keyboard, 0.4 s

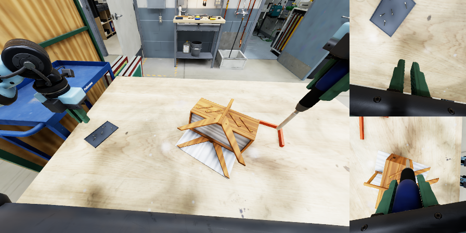R 356 166 237, 0 100 0, -6 0 -100, 34. L -331 317 274, 0 100 0, 100 0 -7, 12. Base. Head 3 48. Camera 540, 0 74 67, 100 0 0

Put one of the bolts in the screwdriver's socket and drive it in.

R> x10 L> a42 f58 w19 e1
